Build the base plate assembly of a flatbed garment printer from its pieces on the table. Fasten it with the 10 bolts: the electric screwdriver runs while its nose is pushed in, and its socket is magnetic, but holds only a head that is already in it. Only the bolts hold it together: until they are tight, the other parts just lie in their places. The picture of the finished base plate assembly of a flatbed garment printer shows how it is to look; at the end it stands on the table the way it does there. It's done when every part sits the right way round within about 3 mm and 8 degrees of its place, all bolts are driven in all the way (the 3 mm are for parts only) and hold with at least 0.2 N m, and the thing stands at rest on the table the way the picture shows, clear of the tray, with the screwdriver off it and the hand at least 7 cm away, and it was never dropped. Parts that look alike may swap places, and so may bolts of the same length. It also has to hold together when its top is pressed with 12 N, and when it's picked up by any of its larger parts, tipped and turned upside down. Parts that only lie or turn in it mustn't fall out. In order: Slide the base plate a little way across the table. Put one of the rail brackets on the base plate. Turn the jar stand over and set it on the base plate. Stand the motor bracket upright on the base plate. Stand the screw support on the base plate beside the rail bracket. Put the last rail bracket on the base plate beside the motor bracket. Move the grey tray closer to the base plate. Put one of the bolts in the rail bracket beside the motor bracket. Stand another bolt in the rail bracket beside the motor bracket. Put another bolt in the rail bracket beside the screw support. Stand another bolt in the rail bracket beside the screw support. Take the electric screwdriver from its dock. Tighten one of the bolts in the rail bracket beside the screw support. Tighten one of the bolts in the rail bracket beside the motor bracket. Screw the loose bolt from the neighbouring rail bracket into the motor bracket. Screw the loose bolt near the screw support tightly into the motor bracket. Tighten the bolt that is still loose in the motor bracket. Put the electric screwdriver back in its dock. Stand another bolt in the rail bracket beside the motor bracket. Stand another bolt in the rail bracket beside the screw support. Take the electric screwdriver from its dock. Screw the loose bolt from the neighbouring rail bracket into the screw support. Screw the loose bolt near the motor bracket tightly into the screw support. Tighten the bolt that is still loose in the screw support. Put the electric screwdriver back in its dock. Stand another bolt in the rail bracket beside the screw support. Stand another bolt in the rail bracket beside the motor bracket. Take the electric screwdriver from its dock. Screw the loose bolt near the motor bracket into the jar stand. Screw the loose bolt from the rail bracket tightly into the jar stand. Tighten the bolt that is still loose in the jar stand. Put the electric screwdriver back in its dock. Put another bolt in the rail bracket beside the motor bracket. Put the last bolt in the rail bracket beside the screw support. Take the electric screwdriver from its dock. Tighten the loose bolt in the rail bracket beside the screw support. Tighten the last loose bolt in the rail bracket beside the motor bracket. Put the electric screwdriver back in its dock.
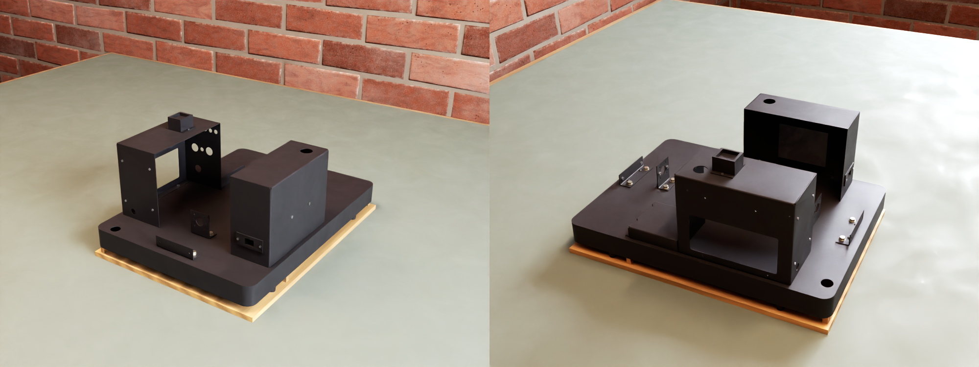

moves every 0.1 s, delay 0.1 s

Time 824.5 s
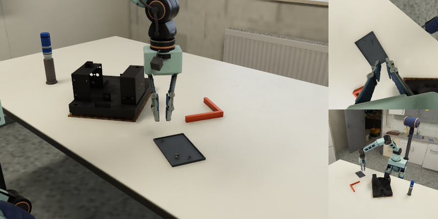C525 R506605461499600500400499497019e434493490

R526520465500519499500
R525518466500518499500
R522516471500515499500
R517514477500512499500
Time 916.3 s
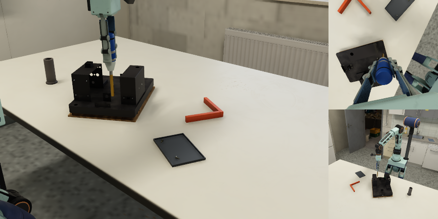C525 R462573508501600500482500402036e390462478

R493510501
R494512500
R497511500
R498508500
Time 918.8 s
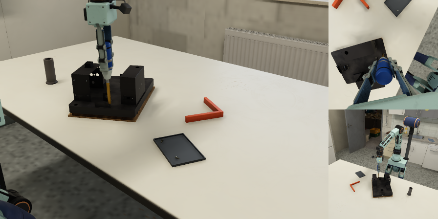C525 R459580508501600500482500402036e391463480

hold
hold
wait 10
R499503500
R500504500
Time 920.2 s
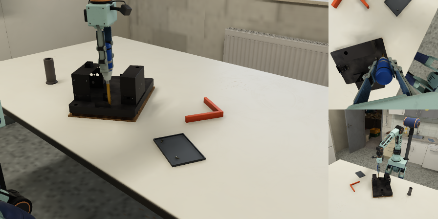C525 R459581508501600500482500402036e390464480

hold
hold
hold
hold
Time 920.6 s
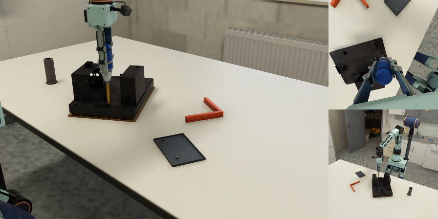C525 R459581508500600500482500402036e391464480

hold
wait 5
R500501500
R500500500
R500500500501493500500
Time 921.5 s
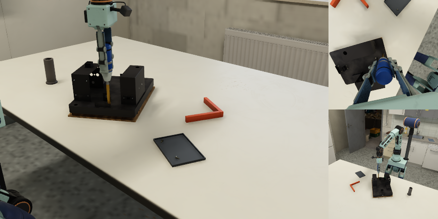C525 R459581508500600500482500402036e391464480

R501500501500475500500
R501500501500460500500
R501500501501455500500
R500500501501455500500
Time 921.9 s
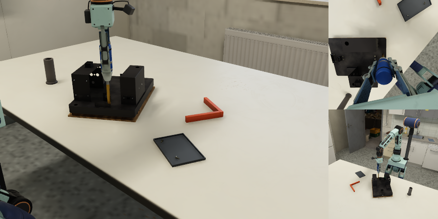C525 R459581508500600500524500403036e392464478

R500500502500454500500
R500500502500454500500
R500500501500454500500
R500500501501455500500
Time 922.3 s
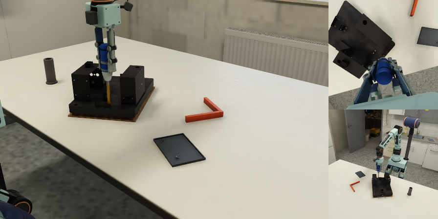C525 R460581509501600500586499449036e394463476

R499500501500455501500
R499500501500454500500
R499500501500455500500
R499500500500455501500
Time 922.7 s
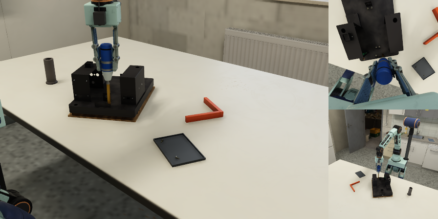C525 R459581509501600500599499515036e395463474

R499500500500454501500
R498500500500454500500
R498500500500454500500
R499500500499455500500
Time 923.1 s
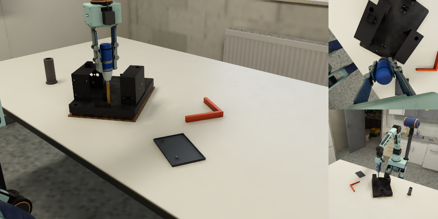C525 R459581510501600500572499570036e396463472

R499500499500455500500
R499500499500461500500
R500500499500479500500
hold
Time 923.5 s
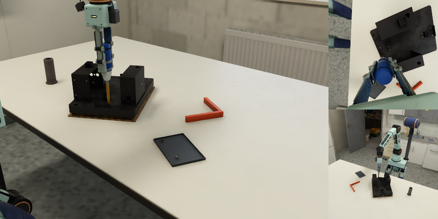C525 R458581509500600501518499598036e396463470

R500500500499500500500
hold
hold
hold
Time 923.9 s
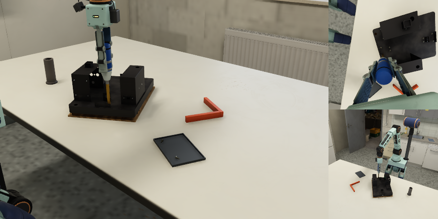C525 R458581510500600500518500598036e396463470

R500498499
R500495500e498496503
R500493500
hold
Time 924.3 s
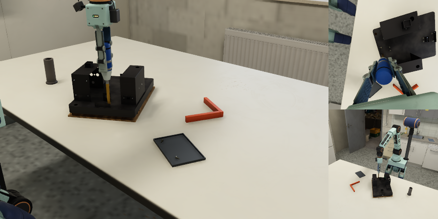C525 R458580509500600500518500598036e396462471

hold
hold
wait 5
R500498500
R500495500
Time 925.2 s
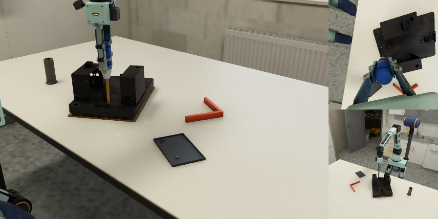C525 R458579509500600500518500598036e396462471

R500491501
R500486503500503500500
R500483506500508500500
R499483510500515500500
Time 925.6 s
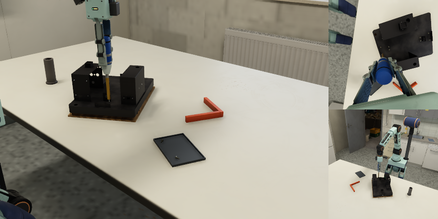C525 R458573511500600500527500596036e394461470

R499485514500521500500
R500490518500527500500
R501495522500532500500
R500499523500534500500
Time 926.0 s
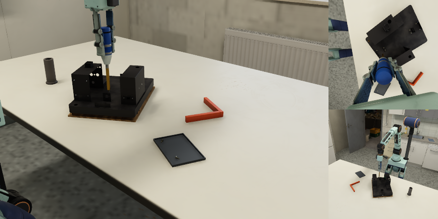C525 R458570520500600500565500576036e394462473

R500500522500535500500
R500499521501535500500
R500498521501534499500
R500498522500534499500
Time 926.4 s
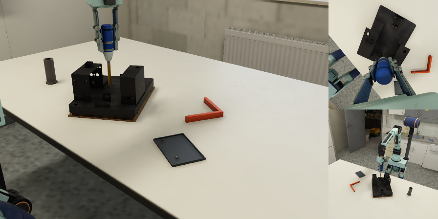C525 R458570528500600500592500539036e395464479

R501498522500535500500
R502499521500535500500
R502499520501535500500
R502500521501535500500e500506519
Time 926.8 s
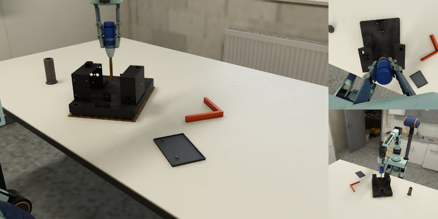C525 R459570539500600500598500480036e397466485

R502500520500534500500
R501499520500535500500
R501498519500535499500
R501498519501535499500
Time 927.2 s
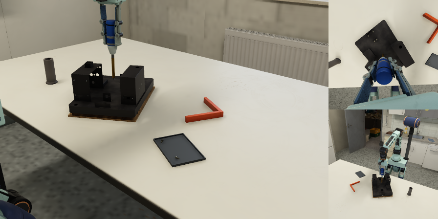C525 R460570546500600500578500438036e396470493

R500499518501534500500
R500499518500534500500
R500499517500535500500
R499499518500534500500
